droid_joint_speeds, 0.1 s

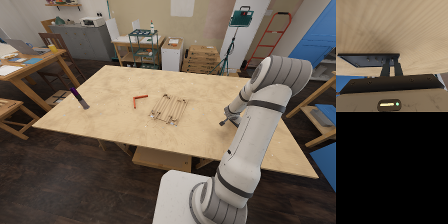R joints 15 37 119 -121 22 147, 600 -223 21, 45 -46 -77, 72 70 1, 11. Torso joints 405. Base. Head 10 48. Camera 1 164 675, 66 12 -74, 18 -98 0

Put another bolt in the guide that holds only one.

[0.00, 0.02, 0.00, -0.03, 0.01, 0.04, 0.90, 0.000, 0.000, 0.000, 0.00, 0.00, 0.00]
